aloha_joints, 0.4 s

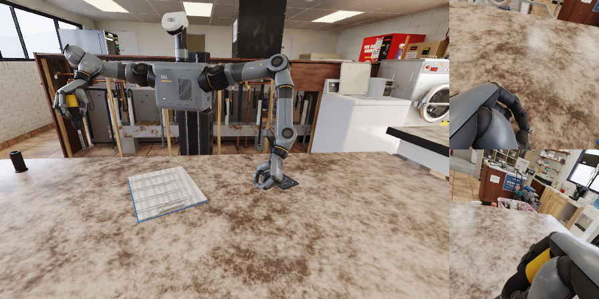R joints 54 89 -39 121 -115 70 -102, 545 -213 1056, 19 20 -96, 92 -38 10, 27, tips 17 27 123, 26 70 124, 6 70 124, -14 42 56. L joints 60 105 -116 97 14 20 144, 473 475 830, 11 -70 -71, -78 -50 37, 0, tips 17 -39 107, 24 -51 108, 6 -44 69, -13 -41 62. Torso joints 626. Base. Camera 1150 526 1245, -90 -23 -38, -26 97 2
[1.055, 1.835, -2.018, 1.701, 0.252, 0.347, 2.516, 0.00, 0.017, -0.039, 0.107, 0.024, -0.051, 0.108, 0.006, -0.044, 0.069, -0.013, -0.041, 0.062, 0.949, 1.557, -0.681, 2.107, -2.000, 1.226, -1.782, 0.28, 0.017, 0.027, 0.123, 0.026, 0.070, 0.124, 0.006, 0.070, 0.124, -0.014, 0.042, 0.056, 0.626, 0.000, 0.000, 0.000]

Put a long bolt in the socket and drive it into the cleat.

[1.081, 1.615, -2.030, 1.478, 0.303, 0.672, 2.537, 0.00, 0.018, -0.039, 0.107, 0.024, -0.049, 0.107, 0.006, -0.044, 0.070, -0.013, -0.041, 0.062, 1.061, 1.302, -0.728, 2.135, -2.125, 1.348, -1.659, 0.12, 0.021, 0.061, 0.109, 0.025, 0.053, 0.120, 0.006, 0.052, 0.116, -0.013, 0.042, 0.056, 0.631, 0.000, 0.000, 0.000]
